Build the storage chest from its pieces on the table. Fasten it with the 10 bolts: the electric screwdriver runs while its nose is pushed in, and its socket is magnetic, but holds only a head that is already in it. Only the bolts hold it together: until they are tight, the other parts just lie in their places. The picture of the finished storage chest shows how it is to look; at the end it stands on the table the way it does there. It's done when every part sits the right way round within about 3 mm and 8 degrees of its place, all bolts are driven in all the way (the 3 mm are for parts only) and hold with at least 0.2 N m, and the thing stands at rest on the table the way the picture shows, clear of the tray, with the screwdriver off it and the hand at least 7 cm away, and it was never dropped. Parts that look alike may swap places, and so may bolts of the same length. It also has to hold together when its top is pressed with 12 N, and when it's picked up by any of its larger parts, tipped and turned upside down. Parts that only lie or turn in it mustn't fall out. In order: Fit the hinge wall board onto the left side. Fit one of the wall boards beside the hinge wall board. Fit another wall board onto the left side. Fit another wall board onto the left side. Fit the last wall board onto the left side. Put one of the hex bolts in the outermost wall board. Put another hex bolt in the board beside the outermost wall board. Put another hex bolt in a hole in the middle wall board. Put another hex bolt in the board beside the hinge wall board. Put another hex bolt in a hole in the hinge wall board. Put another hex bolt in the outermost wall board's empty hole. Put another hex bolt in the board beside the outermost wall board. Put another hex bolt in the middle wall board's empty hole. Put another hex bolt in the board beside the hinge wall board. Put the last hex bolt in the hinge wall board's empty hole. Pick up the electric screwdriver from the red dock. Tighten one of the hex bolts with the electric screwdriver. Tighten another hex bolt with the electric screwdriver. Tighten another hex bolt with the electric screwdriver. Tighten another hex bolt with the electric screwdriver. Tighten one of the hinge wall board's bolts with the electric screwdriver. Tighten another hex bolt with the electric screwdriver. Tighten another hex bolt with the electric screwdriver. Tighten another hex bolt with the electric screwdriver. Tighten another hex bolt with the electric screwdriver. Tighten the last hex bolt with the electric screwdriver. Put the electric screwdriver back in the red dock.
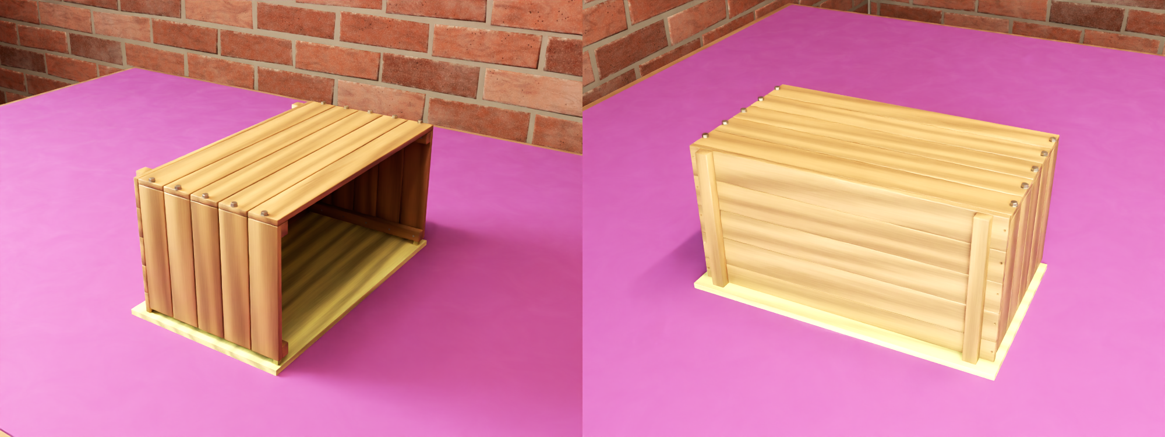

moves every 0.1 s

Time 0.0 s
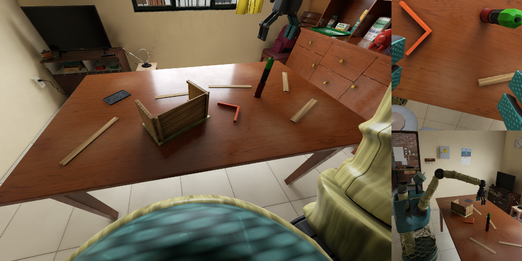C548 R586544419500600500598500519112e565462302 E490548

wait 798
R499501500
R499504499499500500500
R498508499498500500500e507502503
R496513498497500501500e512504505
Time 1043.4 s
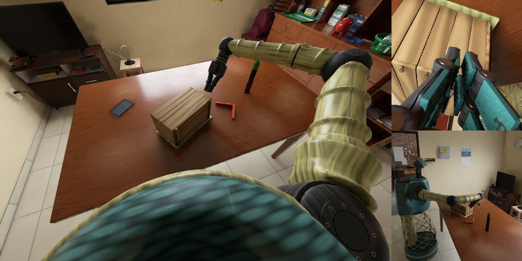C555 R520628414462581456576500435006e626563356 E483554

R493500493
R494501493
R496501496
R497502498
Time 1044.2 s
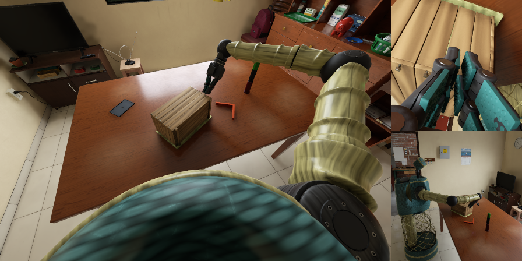C555 R518630411462581456576500435006e626564356 E484554

hold
hold
hold
hold
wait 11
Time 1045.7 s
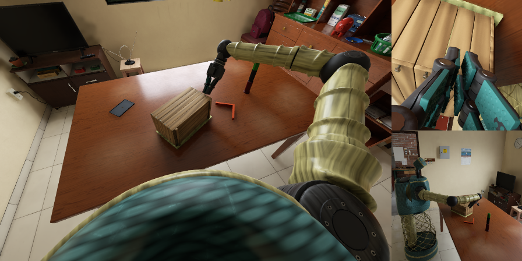C555 R518630411462581456576500435006e626565356 E483554

hold
hold
hold
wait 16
R499500500
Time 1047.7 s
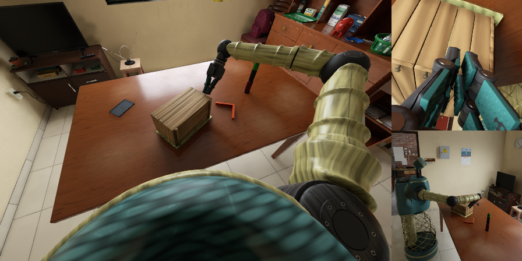C555 R518630411462581456576500435006e626565356 E483554

hold
R499501499
R499502499
hold
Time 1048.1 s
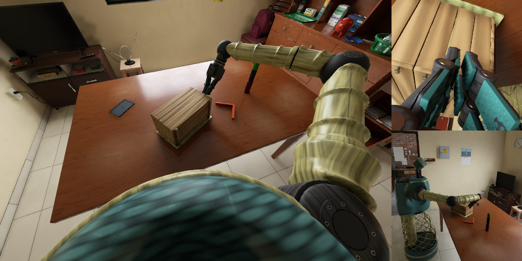C555 R518631411462581456576500435006e626565356 E483554

R500501499500500500514
R500500499500500500507
hold
R499500500
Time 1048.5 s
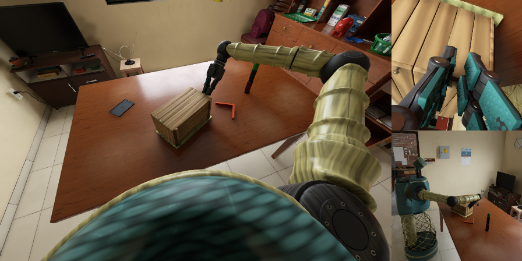C555 R518631411462581456576500435013e626565356 E483554

hold
hold
hold
hold
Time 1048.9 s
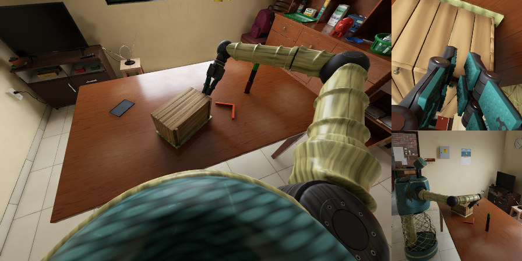C555 R518631411462581456576500435013e626565356 E483554

hold
hold
hold
hold
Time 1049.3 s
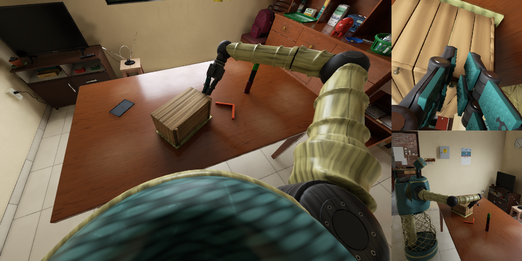C555 R518631411462581456576500435013e626565356 E483554

hold
hold
hold
hold
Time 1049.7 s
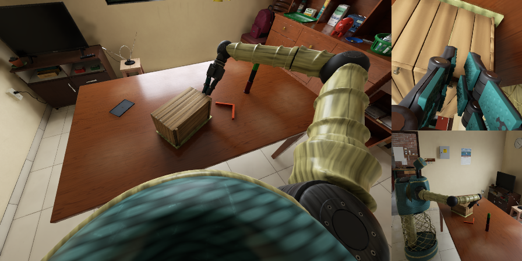C555 R518631411462581456576500435013e626565356 E483554

hold
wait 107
R499497500
R499493500501499500500
R496487501502497499500
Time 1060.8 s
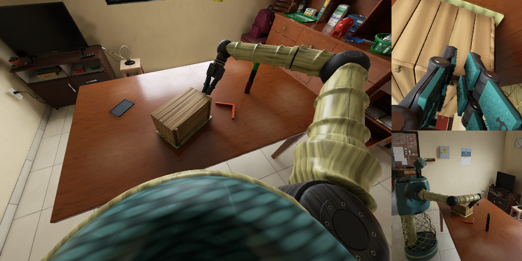C555 R517630411462581456577500436013e626564356 E483554

R491480503503495498500
R482475504504493496500
R472472505506490495500e471483515
R463473505508488495500
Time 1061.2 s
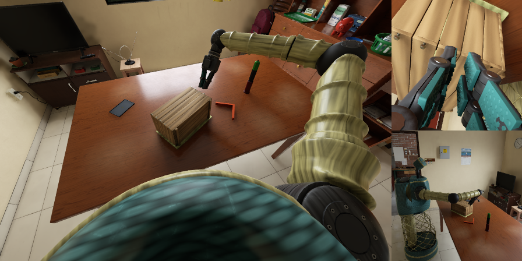C555 R510619413471586458583501444013e618557360 E483554

R457477505509486495500
R453482504510486494500e453481520
R450489504510486495500
R449493504510486496500e451487516
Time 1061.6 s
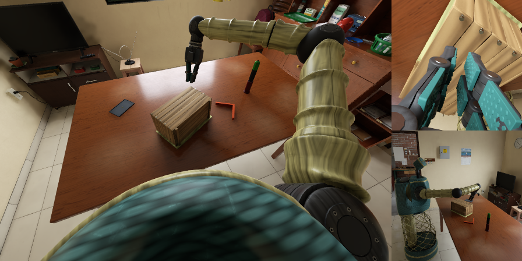C555 R491612415485593465593500462013e599550368 E484554

R449494505511485496500
R447492505512485497500e450487511
R445491503512486498500
R445492501512486499500e452489507
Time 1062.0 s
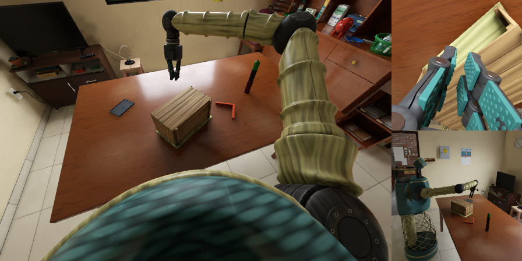C555 R469609417496598479599500484013e577544373 E484554

R448493501512486499500
R449495502511486500500e456492503
R449498503512485500500
R449500503512486501500e459497500
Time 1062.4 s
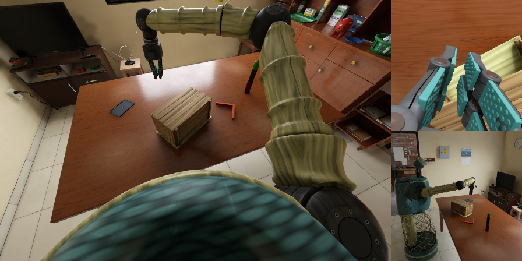C555 R446607418500600495600500505013e557540374 E483554

R448500502512486502500
R448501502512485503500e461500498
R448502502512485503500
R449504502511486504500e465504498
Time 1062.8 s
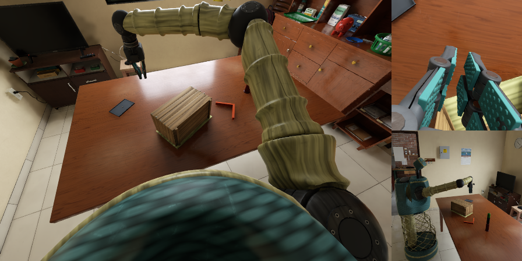C555 R427607419498600509597500524013e539539373 E483554

R450506502511486504500
R452509501511485505500e472508498
R453512501511485506500
R455515502511486507500e479513498
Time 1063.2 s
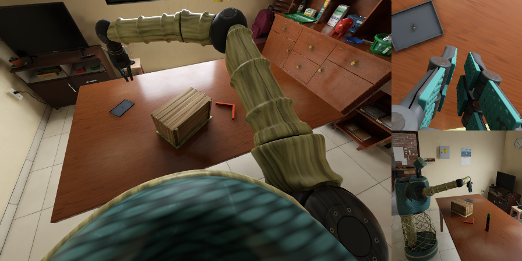C555 R403611419487596524588500547013e525543372 E484554

R457520501510486507500
R461525499510485507500e485520501
R466529498510485508500
R472534497509485509500
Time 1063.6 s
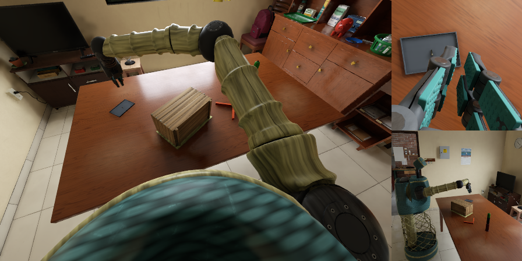C555 R386621419472590533576500565013e517551371 E484554

R477538498508485509500e502529505
R482542498508485509500
R487545498507486510500e510534506
R490543498507486510500
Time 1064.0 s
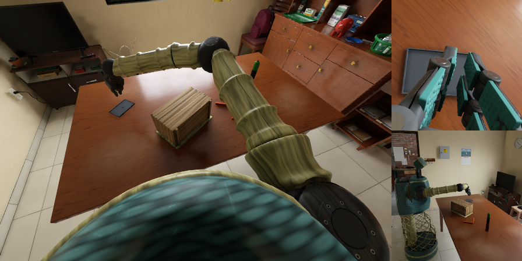C555 R377638418454582535560500580013e518562373 E483554

R491542498506487509500e510537505
R492536499505489508500
R495533499503491507500
R498527500502494505500
